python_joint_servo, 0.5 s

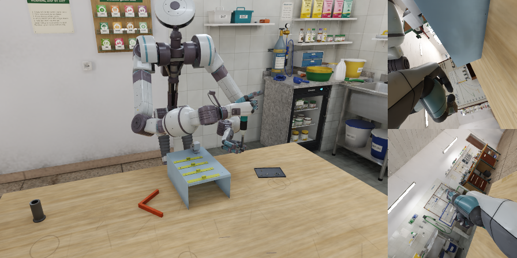R joints 54 11 -37 87 106 -50 27, 675 213 402, -54 84 5, 84 54 3, 0, tips 85 117 98, 32 51 85, 6 51 84. L joints 28 35 -43 110 -49 -35 3, 723 145 166, 90 41 -12, -43 89 -16, 0, tips 24 -44 133, 27 -72 136, 9 -54 93. Torso joints 530. Base. Camera 1755 -470 752, -88 30 -37, 33 94 -1
right.servo_j([0.943, 0.188, -0.639, 1.515, 1.853, -0.867, 0.470])
right.gripper.move(0.000)
right.move_thumb(0.085, 0.117, 0.098)
right.move_index(0.032, 0.051, 0.085)
right.move_middle(0.006, 0.051, 0.084)
left.servo_j([0.495, 0.609, -0.746, 1.923, -0.848, -0.607, 0.055])
left.gripper.move(0.000)
left.move_thumb(0.024, -0.044, 0.133)
left.move_index(0.027, -0.072, 0.136)
left.move_middle(0.009, -0.054, 0.093)
torso.move(0.530)
base.move(0.000, 0.000, 0.000)

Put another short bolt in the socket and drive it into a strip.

right.servo_j([0.977, 0.203, -0.642, 1.549, 1.833, -0.861, 0.537])
right.move_thumb(0.083, 0.118, 0.098)
right.move_index(0.032, 0.053, 0.078)
right.move_middle(0.007, 0.053, 0.077)
left.servo_j([0.494, 0.609, -0.746, 1.923, -0.849, -0.607, 0.056])
left.move_index(0.026, -0.073, 0.136)
left.move_middle(0.009, -0.054, 0.092)
